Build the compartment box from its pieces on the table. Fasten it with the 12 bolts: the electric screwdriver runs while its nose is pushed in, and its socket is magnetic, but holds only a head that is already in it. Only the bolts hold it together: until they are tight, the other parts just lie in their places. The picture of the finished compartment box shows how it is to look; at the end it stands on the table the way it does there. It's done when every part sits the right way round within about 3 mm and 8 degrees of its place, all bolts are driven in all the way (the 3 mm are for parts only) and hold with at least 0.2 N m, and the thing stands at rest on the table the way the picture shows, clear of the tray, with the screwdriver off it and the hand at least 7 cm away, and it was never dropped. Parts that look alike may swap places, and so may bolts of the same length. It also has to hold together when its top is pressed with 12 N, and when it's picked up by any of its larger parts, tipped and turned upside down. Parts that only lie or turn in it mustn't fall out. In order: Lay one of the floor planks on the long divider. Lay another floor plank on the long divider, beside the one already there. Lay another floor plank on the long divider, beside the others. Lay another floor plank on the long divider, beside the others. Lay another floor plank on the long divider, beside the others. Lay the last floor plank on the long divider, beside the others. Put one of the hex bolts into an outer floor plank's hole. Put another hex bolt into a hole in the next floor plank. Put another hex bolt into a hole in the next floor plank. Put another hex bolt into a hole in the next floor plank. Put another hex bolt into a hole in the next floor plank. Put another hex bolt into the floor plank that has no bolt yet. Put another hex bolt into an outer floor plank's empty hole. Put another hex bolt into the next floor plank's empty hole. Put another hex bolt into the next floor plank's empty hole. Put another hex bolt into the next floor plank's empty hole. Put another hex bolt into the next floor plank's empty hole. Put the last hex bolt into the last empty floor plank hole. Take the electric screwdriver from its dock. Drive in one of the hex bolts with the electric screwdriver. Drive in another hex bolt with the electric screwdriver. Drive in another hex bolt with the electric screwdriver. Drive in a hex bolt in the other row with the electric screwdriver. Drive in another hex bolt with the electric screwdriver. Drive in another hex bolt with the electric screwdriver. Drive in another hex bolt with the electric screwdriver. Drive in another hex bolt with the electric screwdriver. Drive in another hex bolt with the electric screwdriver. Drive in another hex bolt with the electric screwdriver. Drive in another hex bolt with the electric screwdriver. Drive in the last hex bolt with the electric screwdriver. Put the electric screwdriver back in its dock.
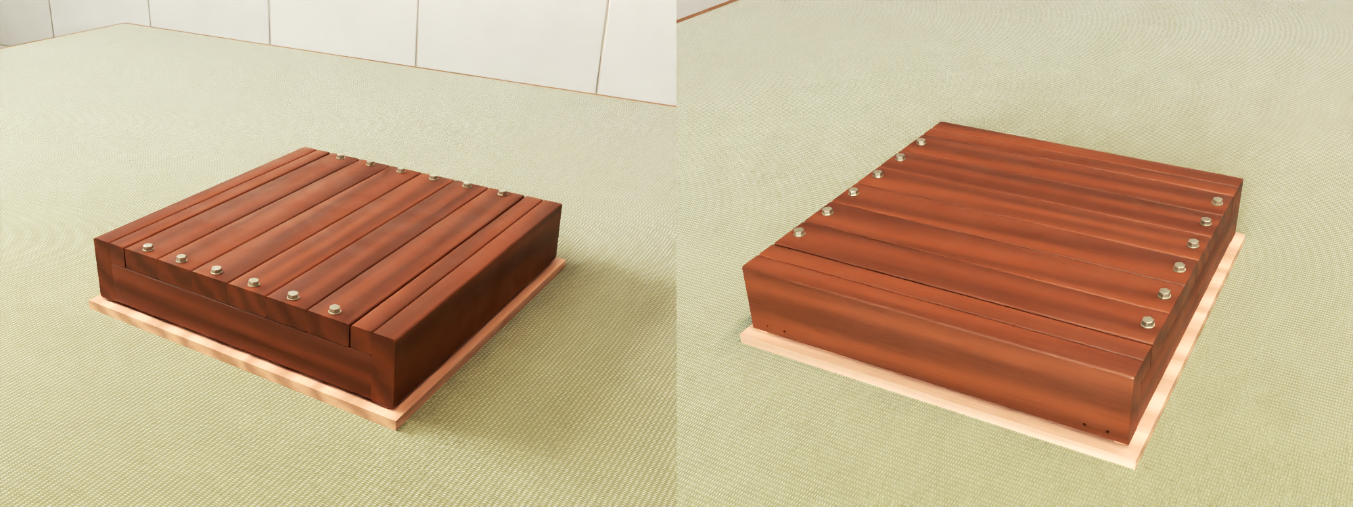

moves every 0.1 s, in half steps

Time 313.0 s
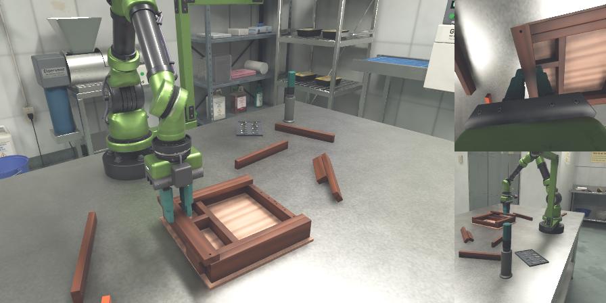C524 R475595382499600500586501551027e449486435

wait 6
R500498500
R500492500
R500480498
R500466498
R500458500
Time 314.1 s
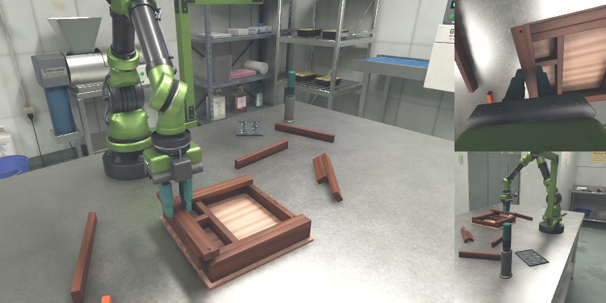C524 R475591382499600500586501551027e448485436

R500460502
R502466501500502500500
R510480500500512500500
R521490501500526500500
R536500504500542500500
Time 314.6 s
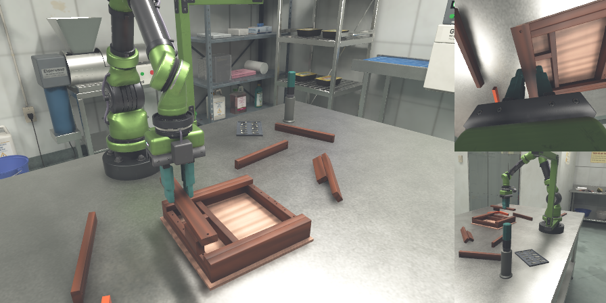C524 R477584382499600500590501543027e447483440

R550502503500558498500
R563504504500570498500
R569506504500578498500
R571506504498582500500
R571504504498582500500
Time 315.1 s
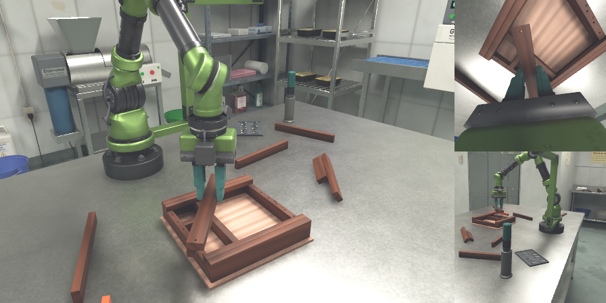C524 R493585383499600500598501480027e457487438

R569504504500582498500
R566506503500580498500
R562510502500574500500
R554512502498562500500
R539516501498546499500
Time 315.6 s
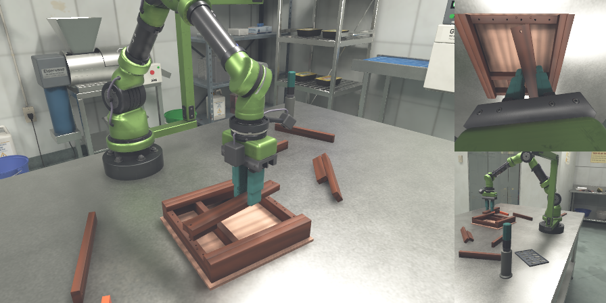C524 R510587384499600500563501423027e469493438

R525520502500530498500
R510518500500514500500
R504512499
R500506500
R500502500500500500500
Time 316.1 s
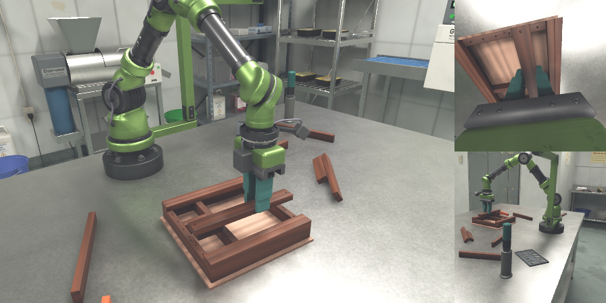C524 R513591384499600500552500415027e472495438

hold
hold
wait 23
R500498500501500498500
R500494500503500495500
R498490500504500493500
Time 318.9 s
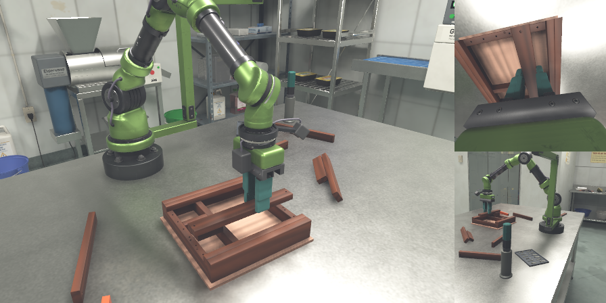C524 R513590384501600501552500415027e471495438

R498490500506500490500
R500494498506500490500
R500500498
R498502499
R496502499
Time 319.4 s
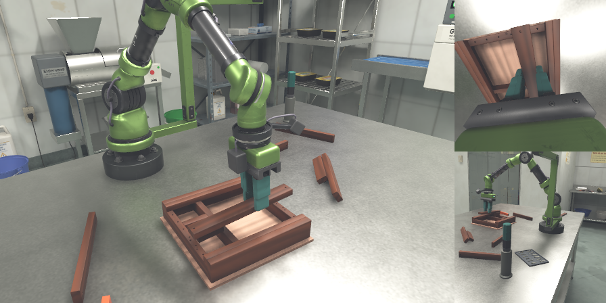C524 R513589384507600505552500415027e469494436

hold
hold
R500502498499500502500
R500506500497500505500
R500506500497500507500
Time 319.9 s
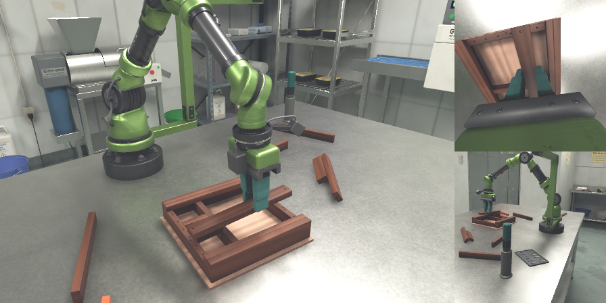C524 R513590384505600504552500415027e470494436

R500506500497500505500
R500506498497502505500
R500508500497500505500
R500508500497500505500
R498508500
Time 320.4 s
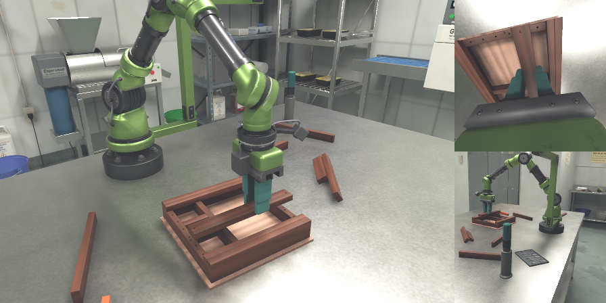C524 R513592384501600501552501414027e472495437

R498506500499500502500
R498508500499500502500
R500510500
R500512500
R500512500
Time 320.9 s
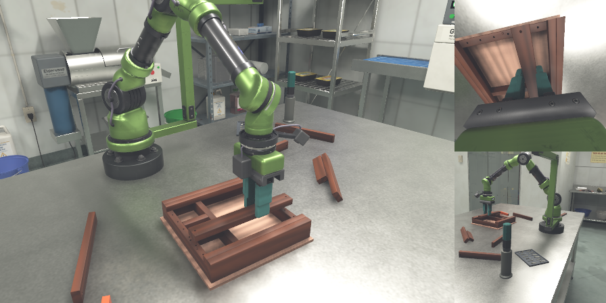C524 R513594384500600500552500414027e473496437

R500512500
R500510500
R500510500
R500510500
R500510500
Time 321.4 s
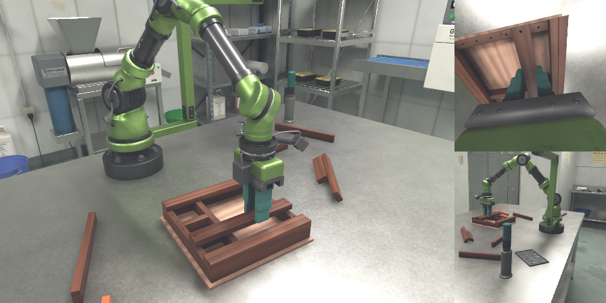C524 R513597384500600500552500414027e474497436

R500508500
R500506500
R500504500
hold
R500502500
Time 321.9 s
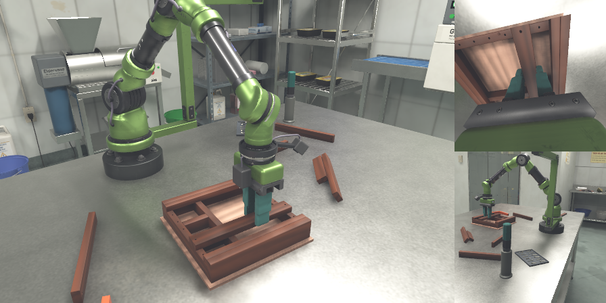C524 R513598384500600500552500414027e474498436

hold
hold
hold
hold
hold
hold
R500502500500500500515
R500502500500500500509
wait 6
R500498500
R500494500
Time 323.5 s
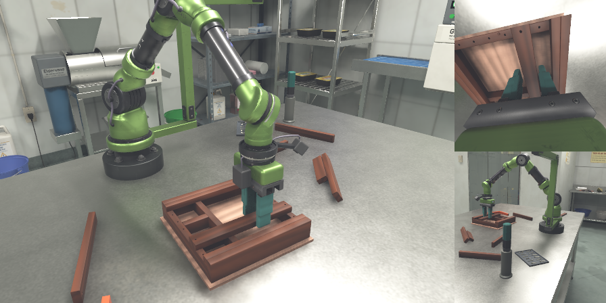C524 R513598384500600501552500414036e474498436

R500488500
R502482500500500500505
R502478501
R500476500
R500478500
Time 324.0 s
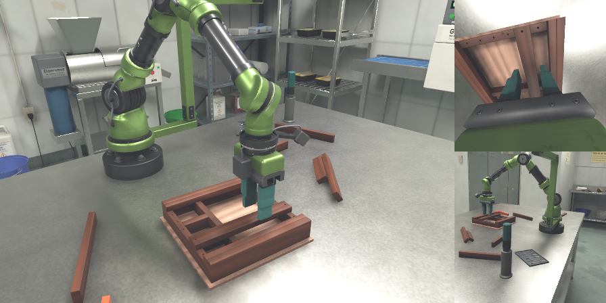C524 R513593384500600500552500414041e473496437

R500482500
R500488502
hold
hold
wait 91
R505500503500498500500
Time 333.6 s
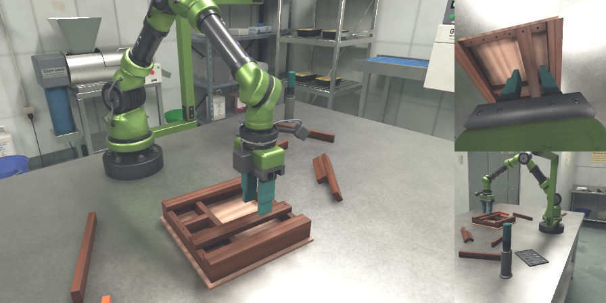C524 R513591384500600501552500414041e472495438

R513502511500492498500
R526502525499484494490
R542502538497478488500
R557500550499470486500
R569502560498464484500
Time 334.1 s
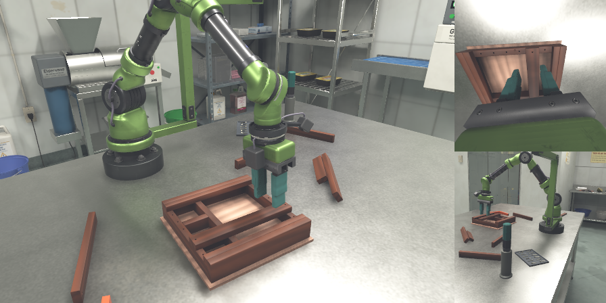C524 R522591392507600500565495424041e472494440

R575504567498460482500
R576504569499458480500
R576502571501458479500
R574504571502460481500
R574504571504460483500
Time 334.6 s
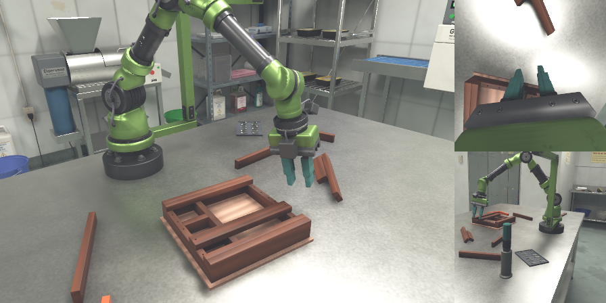C524 R542592410523597505586482453031e474494442

R574502571506460482500
R569500566506462482500
R559500560505466485500
R548500546503474487500
R534500531504482491500
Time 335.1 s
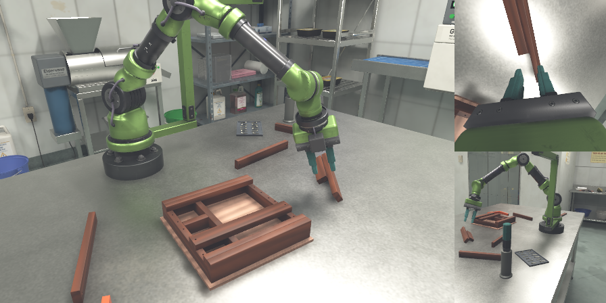C524 R559593427533593518594471482031e478499440

R518500516503490495500
R508500506
hold
hold
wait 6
R500500500500498500500
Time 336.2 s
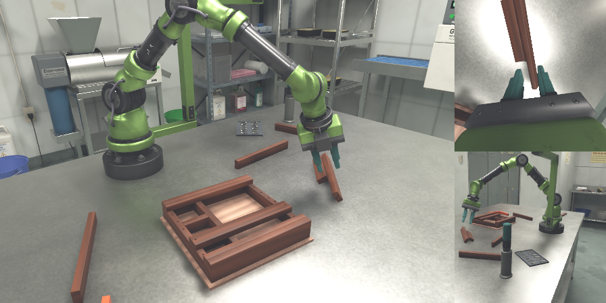C524 R561593429534592521594469485031e479500439

hold
hold
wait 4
R502508500
R506520499
R510530500
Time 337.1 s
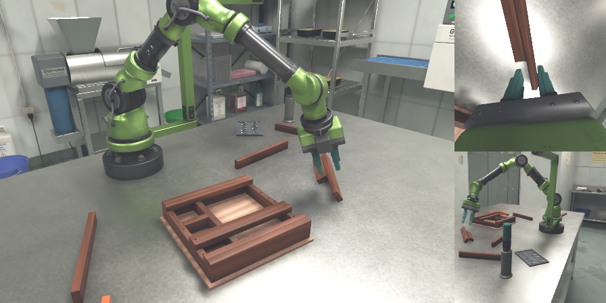C524 R562595429534592521594469486031e480501439

R512534499
R512534497
R510530498500500500503
R508520500
R508510500500500500492
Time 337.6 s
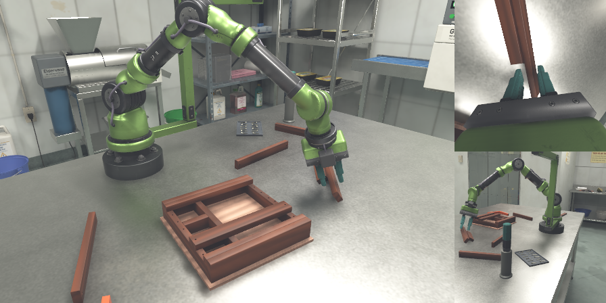C524 R565603429533592522594469486034e484506437

R508502498
R506498499
R504498499
R504498499
hold
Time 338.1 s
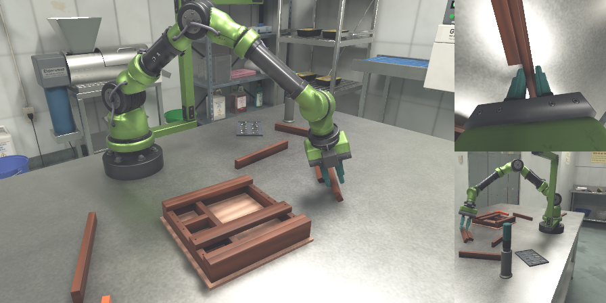C524 R566603428533592522594469486023e485507437

hold
R500500500500502500478
hold
hold
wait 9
R500494500
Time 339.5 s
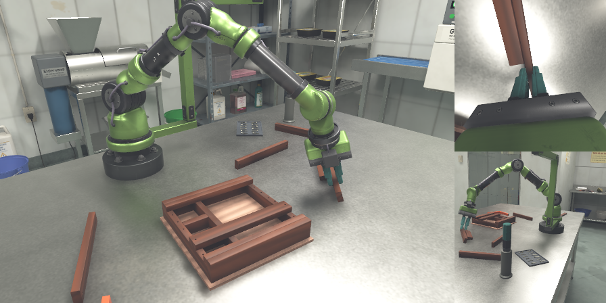C524 R566603428534592521594469486013e485507437

R500484500
R497472497500498498500
R492464492499496496500
R479460482500494492500
R467456471501492485500
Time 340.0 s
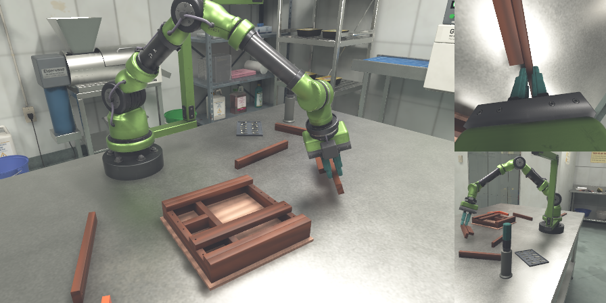C524 R564595426536591522593466488013e481503437

R449460458502488481500
R437468449501486477500
R431474442500484473500
R428478439499482471500
R428482439502482473500
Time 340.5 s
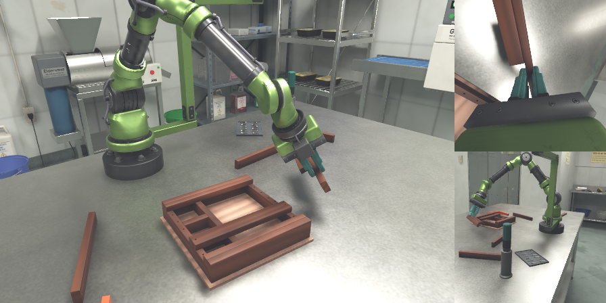C524 R548587413552581527584446500013e461495425

R427484441502482473500
R427486441504482472500
R425486442504480472500
R424486440506480472500
R424488440506482472500
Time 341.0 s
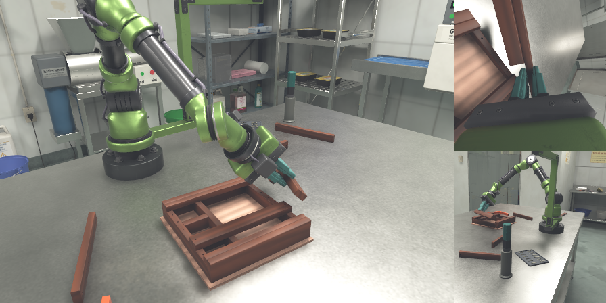C524 R528583397565565540567426511013e442499412

R424492440506482472500
R424492440506482472500
R422494440508482471500
R423494444510482473500
R423498444513482474500
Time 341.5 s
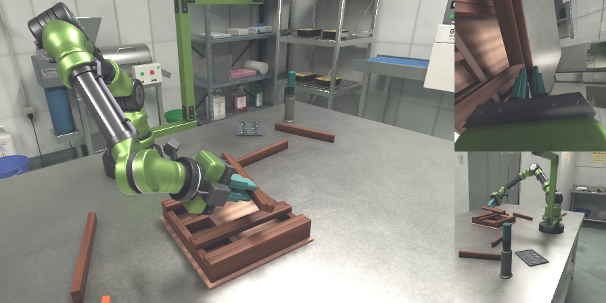C524 R508581381571544555544411514013e426512400

R423500442513482474500
R423504442511482475500
R428508445511484475500
R440512452511486479500
R453516464509488484500
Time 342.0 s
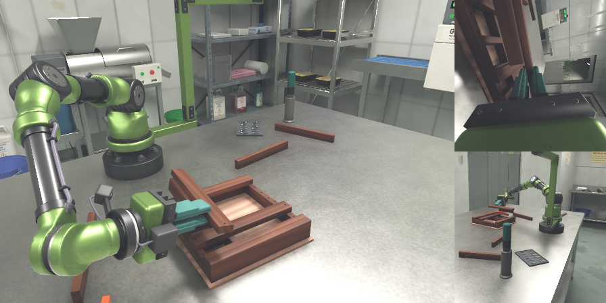C524 R488582366569522569521403510013e418535390

R470514478506492490500
R485510489503496495500
R497506497
hold
hold
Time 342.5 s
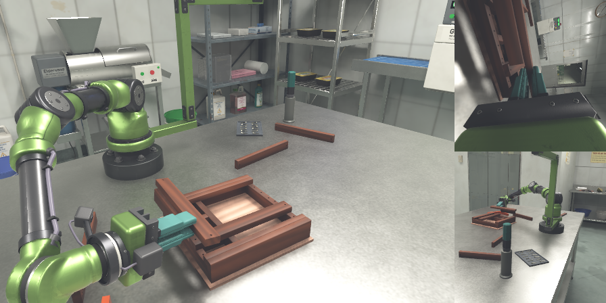C524 R484585363568517572515402509013e419544388

hold
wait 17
R500504500
R498510500
R498518499
R498526499
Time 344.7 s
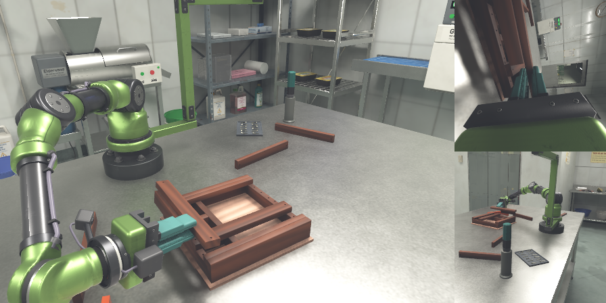C524 R483587363568517572516402509013e419545388

R500528500
R502526501500502500500
R502522501
R502516501
R502510501
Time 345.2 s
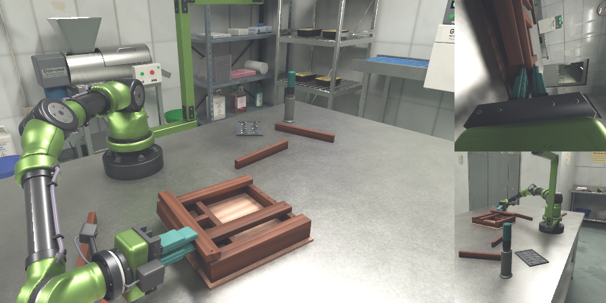C524 R484593363568517571516402508013e420549388

R502506501500500500515
R500504502500500500504
R500502500500500500514
R500500500
hold
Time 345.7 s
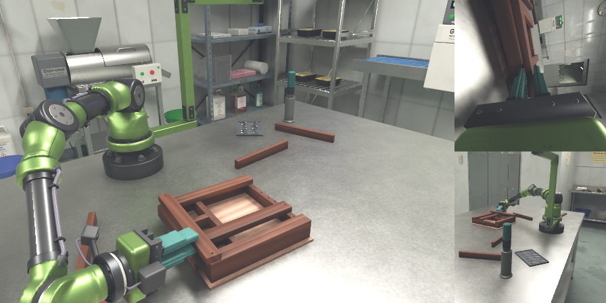C524 R484594363568517571516402509017e420549388

R498498499
R495498497
R493496496498500500500
R490494494495500505503
R488488493489502515500
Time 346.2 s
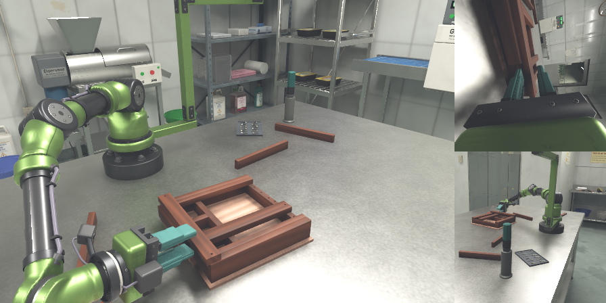C524 R483593363568519571517402510030e420548388

R488482494481504525505
R491476498469506536500
R497474503461508546500
R494476512458508549500
R491482523458508549500
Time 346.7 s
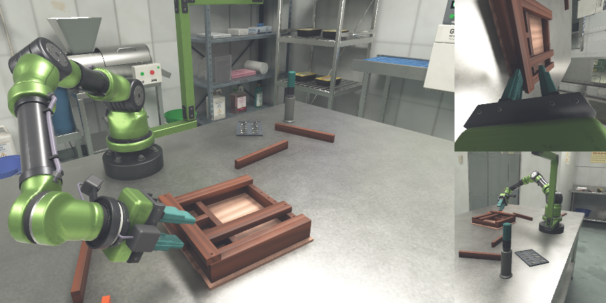C524 R481587363558559556549420534035e420520396

R487492534461508546500
R486498544465506543505
R483504551466506541500
R482506554468506538500
R484508547468506538500
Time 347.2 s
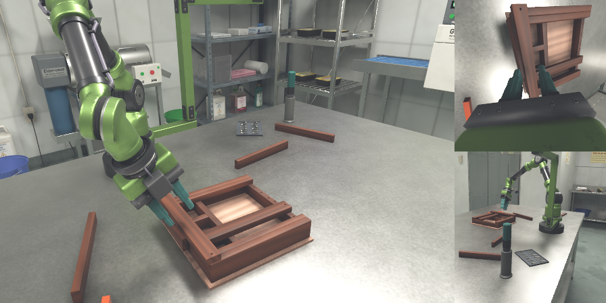C524 R477587375531591527576459550035e428493417

R489512540468504538505
R493516530471504535497
R497516521476506530500
R501514512483504523500
R503510503489502515500
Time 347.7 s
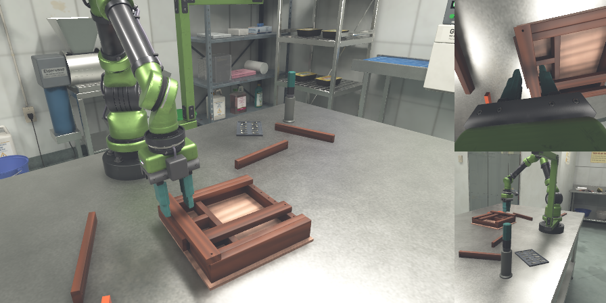C524 R475591382504600503585495552037e437485430

R502506500494502508500
R502502500
hold
hold
hold
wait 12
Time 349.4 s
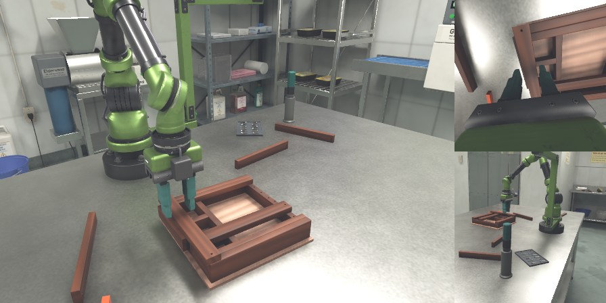C524 R475591382500600500586500551037e439485431

R500504502
R500508502500500500503
R498510500
R498510500
R500510500500500500495
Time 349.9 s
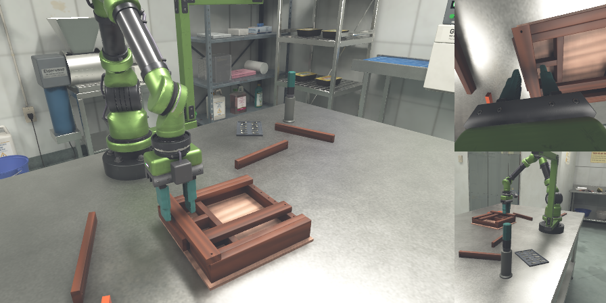C524 R475594382500600500586500551040e439486430

hold
hold
R500500500500500500463
hold
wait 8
R500498500
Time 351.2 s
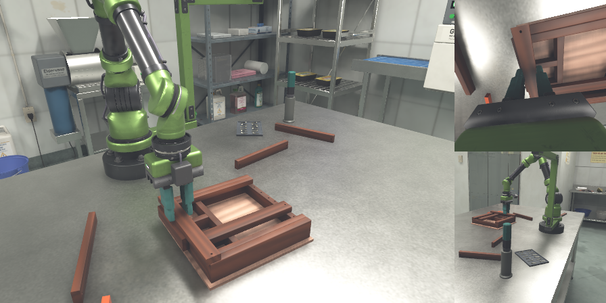C524 R475594382500600500586500551027e439486429

R500492500
R500480500
R500466500
R500458500
R500458500
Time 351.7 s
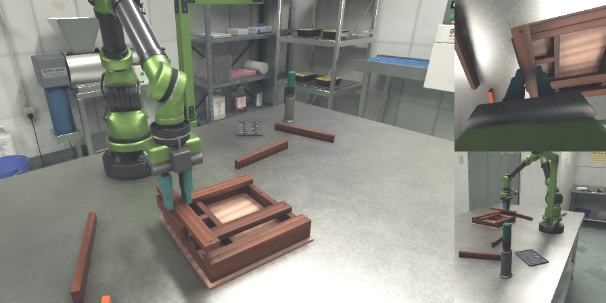C524 R475587382500600500586500551027e438484433

R502466500500502500500
R511476502500512500500
R519484504500524500500
R532488507500542500500
R545492510500558500500
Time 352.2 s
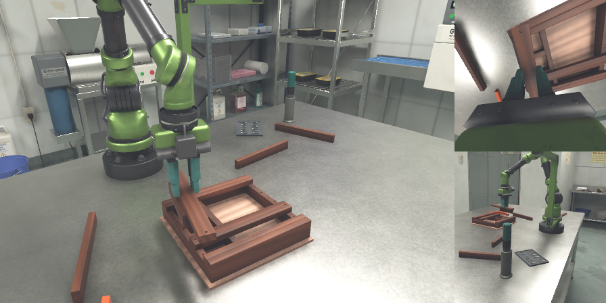C524 R480581383500600500596500530027e439483436

R556494512500572500500
R560498513500578500500
R561502515500580500500e526510490
R561504515500582500500
R563506514500584498500
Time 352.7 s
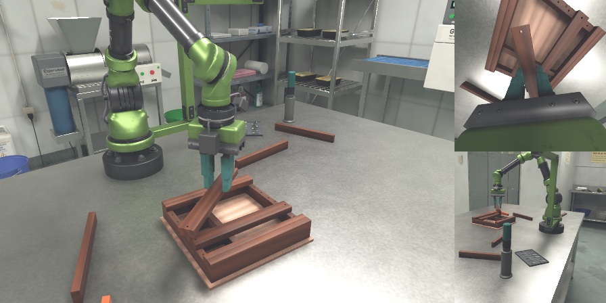C524 R496582387500600500591501459027e447485434

R563512514500580498500
R557518514500574500500
R548522511500564500500
R534526506500546500500
R521526503500530500500
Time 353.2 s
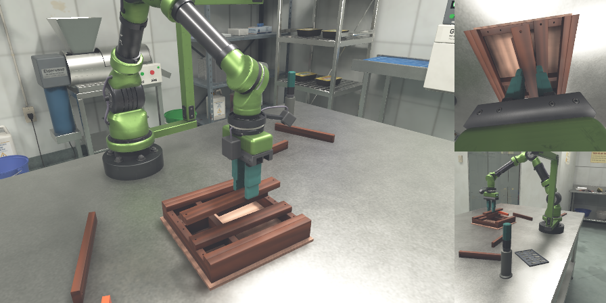C524 R509587390500600501555501417027e457489432

R511520502500516498500
R504514501
hold
hold
hold
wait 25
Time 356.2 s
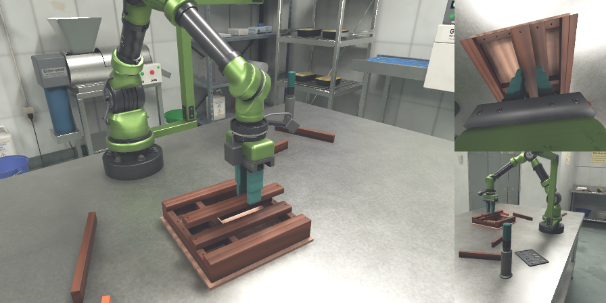C524 R510590390501600500551500414027e459490431

R500500502500500498500
R499502502501500498500
R499504502501500498500
R499504502501500498500
R498502500
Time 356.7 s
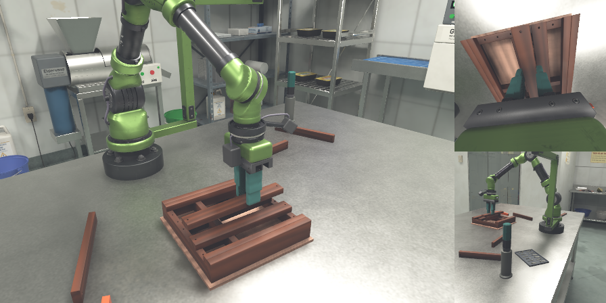C524 R509591390503600501551500414027e458490431

R498500499
R498500499
hold
R500502498499500502500
R500504500497500505500
R500506500
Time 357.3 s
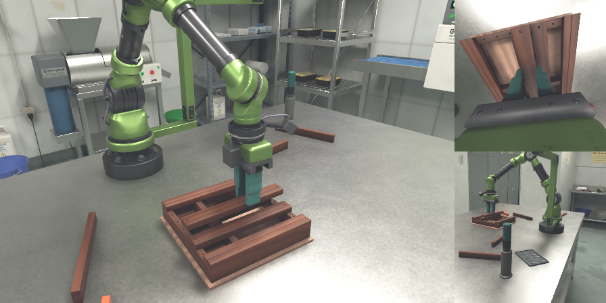C524 R509591390501600500551500414027e458490431

R500508500499500502500
R500508500499500502500
R500510500
R500510500
R500510500
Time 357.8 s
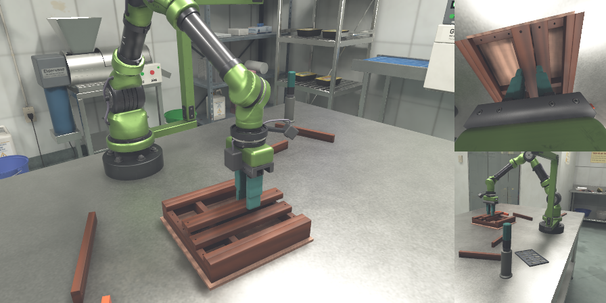C524 R510593390500600500551500414027e460491431

R500510500
R500508500
R501506498
R501506498
R501506498
